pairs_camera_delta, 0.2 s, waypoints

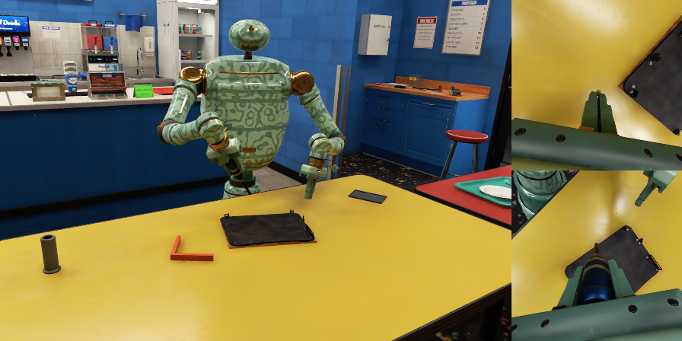R -72 -2 1486, 37 69 63, 93 -22 -31, 36. L 211 102 1676, -20 97 11, -73 -7 -68, 2. Base. Camera 661, 3 -95 -30

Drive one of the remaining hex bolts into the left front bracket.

R: position x=-43 y=+7 z=-10 rotation rx=+5.0 ry=+1.6 rz=-4.5 grip=-36 | L: position x=-49 y=+1 z=-16 rotation rx=-3.5 ry=+13.4 rz=+2.2 grip=-2 | base forward=+0 left=+0 turn_left=+0.0
